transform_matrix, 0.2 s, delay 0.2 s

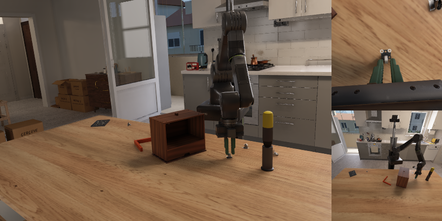R 559 173 33, 0 0 -100, -46 89 0, 14. Base. Camera 1688 466 503, -86 -45 -23, -45 89 -7
matrix: -0.886 -0.463 0.004 0.559 -0.463 0.886 0.003 0.173 -0.005 0.001 -1.000 0.033; gripper: 0.014
base: 0.000 0.000 0.000

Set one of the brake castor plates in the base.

matrix: -0.886 -0.463 0.003 0.560 -0.463 0.886 0.004 0.173 -0.005 0.002 -1.000 0.031; gripper: 0.010
